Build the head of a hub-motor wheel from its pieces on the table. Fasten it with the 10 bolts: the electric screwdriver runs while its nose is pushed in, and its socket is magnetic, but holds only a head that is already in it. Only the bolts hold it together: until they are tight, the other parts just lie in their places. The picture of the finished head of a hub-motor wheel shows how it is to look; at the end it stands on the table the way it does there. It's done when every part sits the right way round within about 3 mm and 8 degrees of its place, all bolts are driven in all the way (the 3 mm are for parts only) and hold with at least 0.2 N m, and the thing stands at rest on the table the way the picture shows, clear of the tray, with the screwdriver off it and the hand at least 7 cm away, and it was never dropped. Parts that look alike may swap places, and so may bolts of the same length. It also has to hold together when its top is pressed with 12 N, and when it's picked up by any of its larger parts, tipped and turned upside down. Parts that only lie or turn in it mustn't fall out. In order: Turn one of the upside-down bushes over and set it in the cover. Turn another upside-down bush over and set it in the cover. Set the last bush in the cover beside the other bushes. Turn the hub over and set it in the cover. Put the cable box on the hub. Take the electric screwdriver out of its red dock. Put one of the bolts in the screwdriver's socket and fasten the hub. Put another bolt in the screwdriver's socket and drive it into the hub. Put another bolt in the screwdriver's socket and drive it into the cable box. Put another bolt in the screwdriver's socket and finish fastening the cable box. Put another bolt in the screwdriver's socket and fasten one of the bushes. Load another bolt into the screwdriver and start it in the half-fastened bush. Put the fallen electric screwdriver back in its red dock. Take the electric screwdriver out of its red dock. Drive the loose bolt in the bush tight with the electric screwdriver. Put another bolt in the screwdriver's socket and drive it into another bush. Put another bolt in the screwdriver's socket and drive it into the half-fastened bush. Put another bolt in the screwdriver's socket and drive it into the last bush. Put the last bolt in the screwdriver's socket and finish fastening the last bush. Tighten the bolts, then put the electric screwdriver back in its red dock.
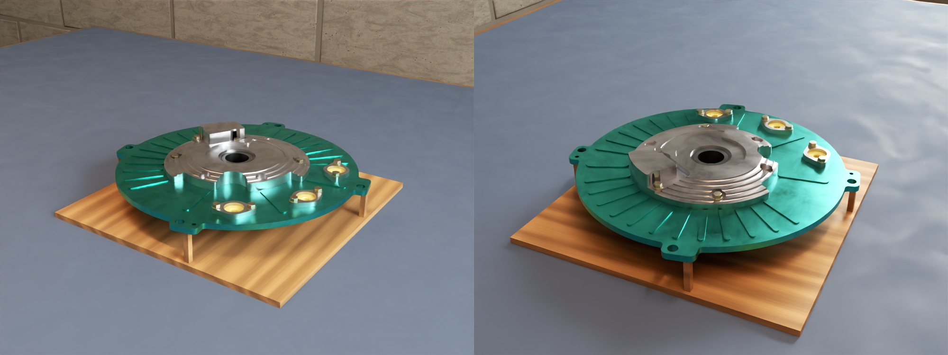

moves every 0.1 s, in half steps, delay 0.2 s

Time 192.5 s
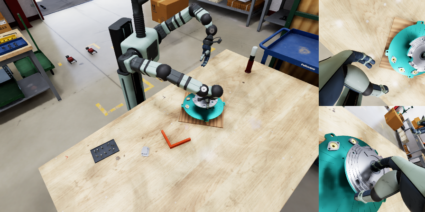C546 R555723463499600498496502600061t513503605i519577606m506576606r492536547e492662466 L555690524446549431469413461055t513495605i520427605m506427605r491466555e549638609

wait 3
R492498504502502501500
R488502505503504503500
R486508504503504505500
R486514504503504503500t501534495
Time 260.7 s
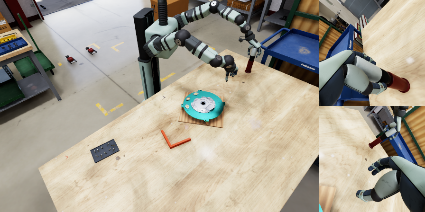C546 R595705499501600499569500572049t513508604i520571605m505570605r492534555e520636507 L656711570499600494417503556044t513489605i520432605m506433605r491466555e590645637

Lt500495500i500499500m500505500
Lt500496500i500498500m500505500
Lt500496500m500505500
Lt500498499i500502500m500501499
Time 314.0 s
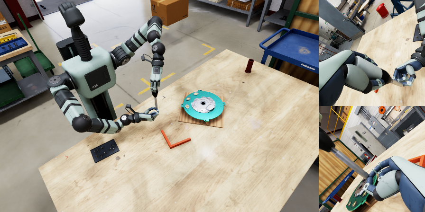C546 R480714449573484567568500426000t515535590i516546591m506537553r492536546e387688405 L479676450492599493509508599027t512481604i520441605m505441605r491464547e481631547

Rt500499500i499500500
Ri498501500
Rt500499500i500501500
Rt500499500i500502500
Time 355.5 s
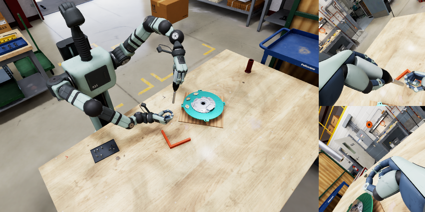C546 R502710436587484548548501412000t516534590i516545591m505538553r492536547e402675419 L508656440482598488464505593027t513481604i520442605m506441606r492464547e476623529

hold
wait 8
Lm498516493
hold
hold
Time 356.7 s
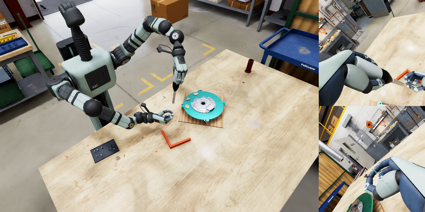C546 R502710436587484548548501412000t516534590i516545591m505538553r492536547e402675418 L508656440482598488464505593027t513481604i520442605m506441606r492464547e476623529

Lm501515494
hold
hold
hold
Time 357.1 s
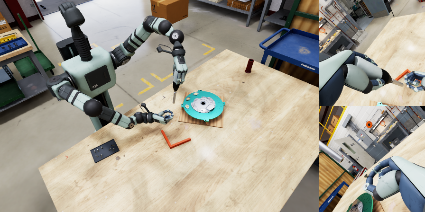C546 R502710436587484548548501412000t516534590i516545591m505538553r492536547e402675418 L508656440482598488464505593027t513481604i520442605m505442605r492464547e476623529

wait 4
L498502499499500502500
L500508500
L502514501499498502500
L503518499499498504500e516520495
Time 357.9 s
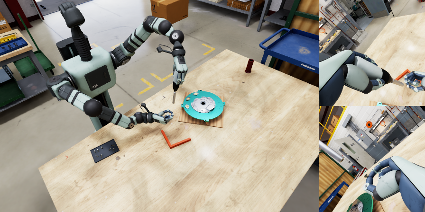C546 R502710436587484548548501412000t516534590i516545591m505538553r492536547e402675418 L508657440481597488464504593027t513481604i520442605m505442605r492464547e477623529

L501524496498500506500
L503528497498500506500
L503524497500498506500
L501518496
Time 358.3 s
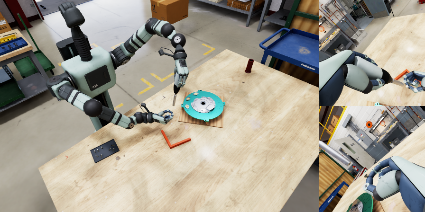C546 R502710436587484548548501412000t516534590i516545591m505538553r492536547e402675418 L509661439478597487463504593027t513481604i520442605m505442605r492464547e480626529

L499512497499500502500
Rt501510494 L496508499
hold
hold
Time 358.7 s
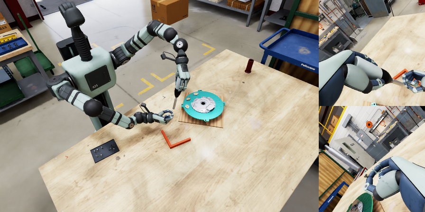C546 R502710436587484548548501412000t516534590i516545591m505538553r492536547e402675418 L511667438475596487463503593027t513481604i520442605m505442605r492464547e482629529

hold
hold
L497496501
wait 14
Ri501490493
hold
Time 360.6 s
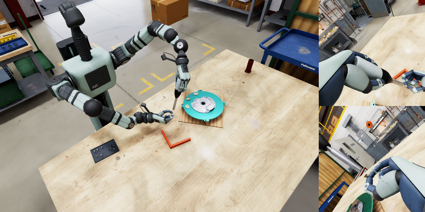C546 R502710436587484548548501412000t516534590i516545591m505538553r492536547e402675418 L511667438475596487463503593027t513481604i520442605m505442605r492464547e482629529

Ri501490493
hold
hold
hold
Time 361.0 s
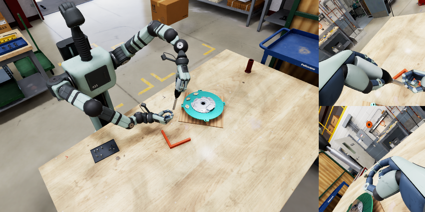C546 R502710436587484548548501412000t515534590i517545591m505538553r492536547e402675418 L511667438475596487463503593027t513481604i520442605m505442605r492464547e482629529

hold
Lt502471490
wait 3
L495500503
L492506504499498502500
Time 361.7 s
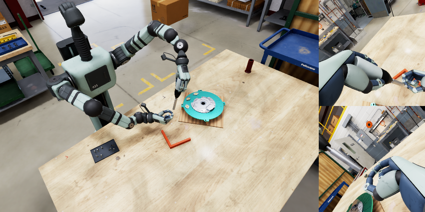C546 R502710436587484548548501412000t515534590i517545591m505538553r492536547e402675418 L511667438475596487463503593027t513481604i520442605m505442605r492464547e482629529

L492510506499496502500
L489512507499496502500
L490510505
L493506502
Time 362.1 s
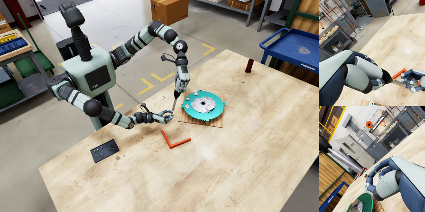C546 R502710436587484548548501412000t515534590i517545591m505538553r492536547e402675418 L510669439474596486461503592027t513481604i520442605m505442605r492464547e483630531

L496502501
L494500500
Rt502510494 L494498500
L494496500
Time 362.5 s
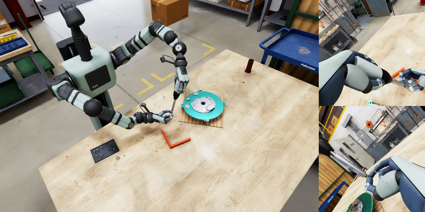C546 R502710436587484548548501412000t515534590i517545591m505538553r492536547e402675418 L509671439474595486460503592027t513481604i520442605m505442605r492464547e484631532

L492496499
hold
L492496499500502500500
L490496497499508496500
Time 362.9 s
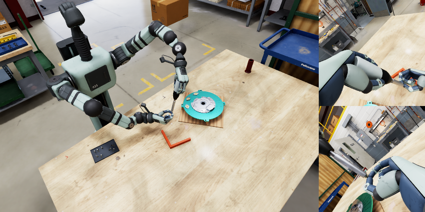C546 R502710436587484548548501412000t515534590i517545591m505538553r492536547e402675418 L508671439474595486460503592027t513481604i520442605m505441605r492464547e483631532

L487496496501512492500
L487496496501514492500t503470489
L487494494501514492500
L489494496501514492500
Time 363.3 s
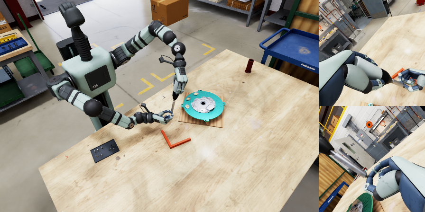C546 R502710436586484548548501412000t515534590i517545591m505538553r492536547e402675418 L507671439476596487465504594027t512481604i520442605m505441605r492464547e483631532

L489494496502514494500
L487494496502514494500
L489494496500510494500
L492494499
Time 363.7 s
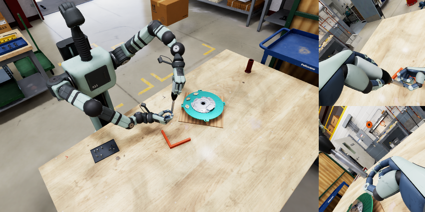C546 R502709436587484548548501412000t515534590i517545591m505538553r492536547e402675418 L506671437481598491477504597027t512481604i520442605m505441605r492464547e482629529

L495494503500502500500
hold
Lt504470489
hold
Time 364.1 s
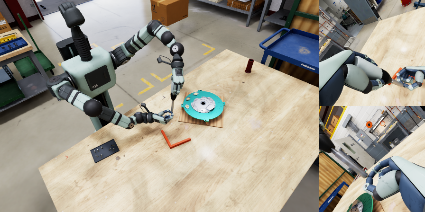C546 R502709436587484548548501412000t516534590i517545591m505538553r492536547e402675418 L505670437483598492481504598027t512481604i520442605m505441605r492464547e482629529

hold
Rt501507497i500493496
Rt500502499i500498499
Rt500499500i501500500
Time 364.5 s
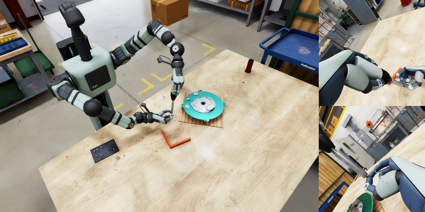C546 R502709436587484548548501412000t516534590i517545591m505538553r492536547e402675418 L505670437483598492481504598027t513481604i520442605m505441605r492464547e482629529

Ri501501500
Rt500499500i500502500
Rt500498500i500502500
Rt500495500i500504500
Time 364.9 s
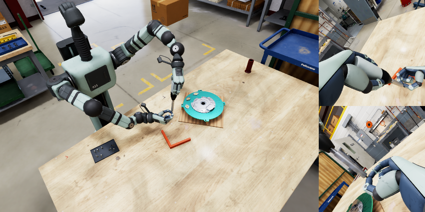C546 R502710436587484548548501412000t516533590i517546591m505538553r492536547e402675418 L505670437483598492481504598027t513481604i520442605m505441605r492464547e482629529

Rt499492500i499506500m500499503r500499503
Rm500499506r500499504 Lm499515494
Rt499496500m500499506r500499504
Rm500500505r500499505
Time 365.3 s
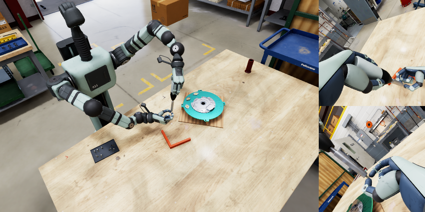C546 R502710436587484548548501412004t515527590i516551591m505537555r492536548e402675418 L505670437482598492481504598027t513481604i520442605m505441605r492464547e482629529

Ri499501500m500500504r500499504
Rr500499504
hold
L496496501501500498500
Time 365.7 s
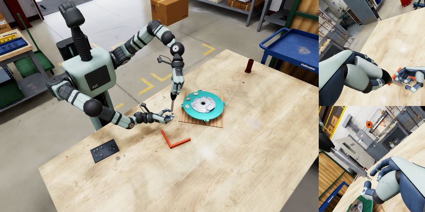C546 R502710436587484548548501412007t515525590i515553591m505536561r492534554e402675418 L505670437482598492481504598027t513481604i520442605m504442605r492464547e482629529

hold
hold
hold
Lt503471489
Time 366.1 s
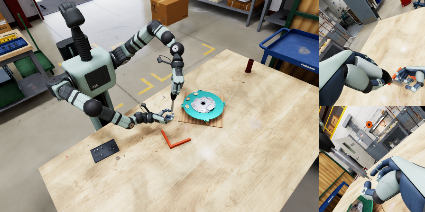C546 R502710436587484548548501412007t515525590i515554591m506536562r492534555e402675418 L505670437483598493481504598027t513481604i520442605m504442605r492464547e481629529

hold
hold
hold
Lt502471490
hold
hold
hold
hold
hold
hold
hold
Li498514496
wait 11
Lt502471489
hold
hold
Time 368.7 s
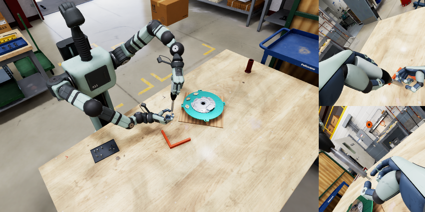C546 R502710436587484548548501412007t515525590i515554591m506536562r492534555e402675418 L505670437483598493481504598027t513481605i520442605m504441605r492464547e481629529

hold
hold
hold
hold
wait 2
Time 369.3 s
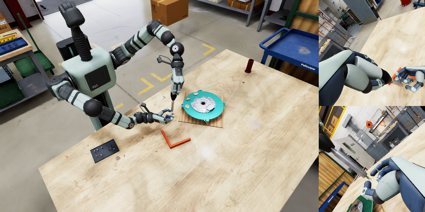C546 R502710436587484548548501412007t515525590i515554591m506536562r492534555e402675418 L505670437483598493481504598027t512481604i520442605m504441605r492464547e481629529

hold
Lm501515494
hold
hold
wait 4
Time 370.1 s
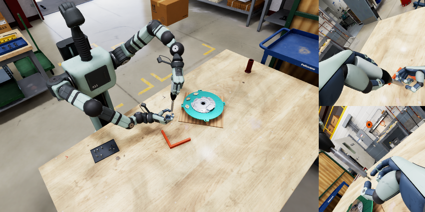C546 R502710436587484548548501412007t515525590i515554591m506536562r492534555e402675418 L505670437483598493481504598027t512481604i520442605m505441606r492464547e481629529

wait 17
R496498501
R490500497 L497494501
R484500491 L499490502
R475502488497498501500 L503486505500498500500t503471489
R463502484496494505500t500502500i500499500 L507486511500496500500
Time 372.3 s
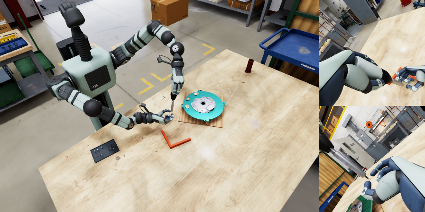C546 R501710436587484548548501412007t515525590i515554591m506536562r492534555e402675418 L505670437483598493481504598027t512481604i520442605m505441606r492464547e481629529

R452504478492488510500 L514486515501492498500
R445506474491484514500t501505498i501495498m500500499r500500498 L521488519503490499500
R444506473488480517500t501509496i502492496m500500497 L526494523503488499500
R444504473486476518500t501509496i502492496r500500497 L532498525503486499500
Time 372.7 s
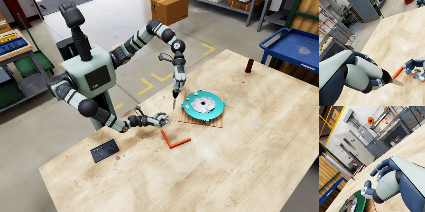C546 R491712431583493555555501416004t515527590i515552591m506536562r492534555e397668412 L509668440484598492476503597027t513481604i520442605m505441606r492464547e481627530

R443506475484474518500t500506498i500495499m500500497 L535500528503484497500
R442508477484476518500t499494503i498505504m500500503r500500502 L533502528501486496500
R447504476482476517500m500500502 L532504525501486498500
R449500477482474517500 L532504525503484499500
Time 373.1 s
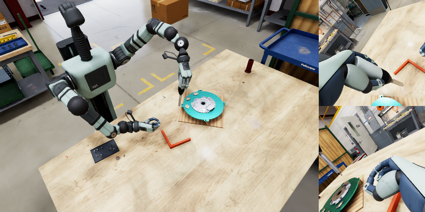C546 R479714426572511569569500428000t515534588i516546589m506536559r492534553e390658408 L517668446486599492465502594027t513481604i520442605m506441606r492464547e481628533

R449500477480474517500m500500502 L532502525503484497500
R447500476480476517500i500501500 L532502525503484497500i498514495
R449502477479476514500 L531504527503484499500
R451504478479476514500 L533506528503486499500
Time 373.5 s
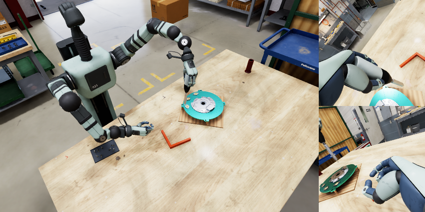C546 R469715421557528577580500440003t515528590i515551592m506536562r492534555e386651407 L524670451488599493456501590027t513481604i520442605m506441606r492464547e481628534

R452504480477476513500 L534506524501486496500
R452504480477474512500 L535506522501484496500
R450506479478474510500 L534506524501484498500t504471489
R451508478476476509500 L534506524503484499500e509512492
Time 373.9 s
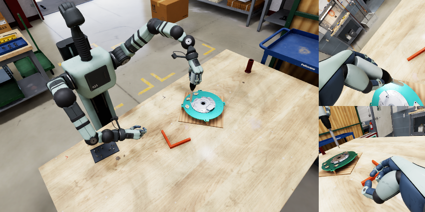C546 R457717416536549579591501458004t515527590i515552592m506536563r492534555e382644407 L533672457490599493444501583027t513481604i520442605m506441606r492464547e482629535

R450510479474476508500 L534508526503484499500
R449510481475474506500 L534510526501486496500
R451510482477474505500 L532508525501486496500t502471489
R451510482475476505500 L532506523501484498500
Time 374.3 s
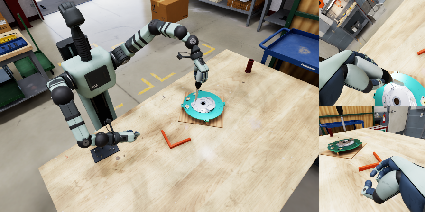C546 R447720412521563575596500473004t515527590i515552592m506536563r492534555e381642408 L541675462492599493436500577027t514481604i520441605m506441605r492464547e483631535

R451510484473476504500 L531508523501484498500
R450508486474476502500 L530508524501486498500
R451510484474476502500 L531510527501486496500
R451512482475476500500 L531512527501484496500
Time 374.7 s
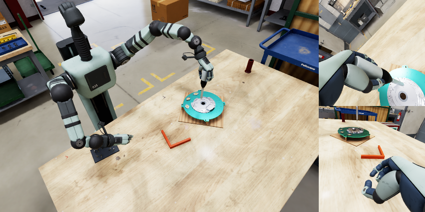C546 R434723407504579562600500494004t515527590i515552592m506536563r492534555e381639409 L550678467494600493427501568027t514481604i520441605m506441605r492464547e484633535

R453512483475474498500 L531514527501484498500
R455514483475476498500 L531514527501486498500
R452516484475476498500 L530516524501486498500
R450516486476476496500 L529516522501486498500
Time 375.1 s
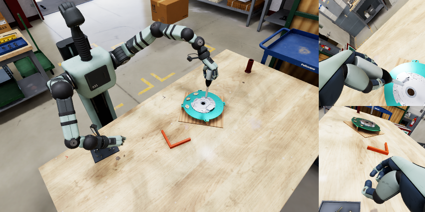C546 R425726403495588547599500510004t515527590i515552592m506536563r492534555e381638410 L557681473497600493420502560027t514481604i520441605m506441605r492464547e485634535

R449516483475476494500e490496497 L527520521501488498500
R449516481475474492500 L525520519501488498500
R448520479475476492500 L522522518501488498500t501471490
R449524481475476492500 L517522512501492498500i498514496
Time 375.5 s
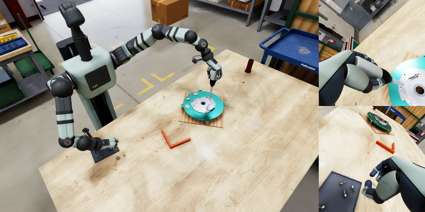C546 R415730398492596528596500528004t515527590i515552592m506536563r492534555e381636411 L564686477498600493415502552027t514481604i520441605m506441605r492464547e487637534

R451530484478476491500 L512524508501494498500
R454532487480478489500 L507520504501496498500
R459530489484482491500 L501514503
R465526491487486494500 L497506501498498499500
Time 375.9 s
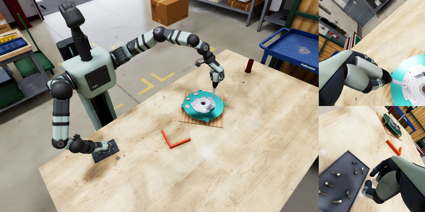C546 R404736393495599510589500545004t515527590i515552592m506536563r492534555e381637410 L568692480499600494411503546027t513481605i521442605m506441606r492464547e489640533

R477522494491490495500 L497502501
R486516498494494498500
Lt503471489
hold
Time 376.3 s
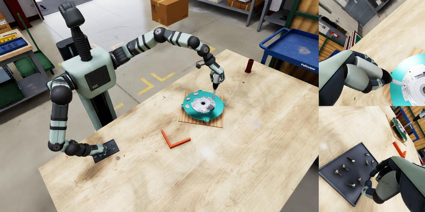C546 R399742391499600501584500554004t515527590i515552592m506536563r492534555e380641407 L569694480500600493411503546027t513481605i521442605m506441606r492464547e490642533

R498498499
hold
hold
R497500501
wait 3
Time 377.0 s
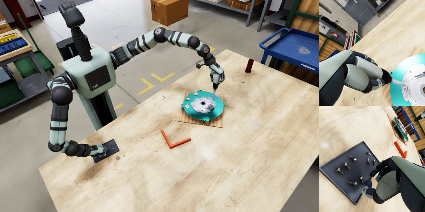C546 R398743391499600500584501554004t515527590i515552592m506536563r492534555e380642407 L569694480500600493411503546027t513481604i521442605m506441606r492464547e490642533

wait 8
Lt504471490
hold
hold
hold
Lt502471489
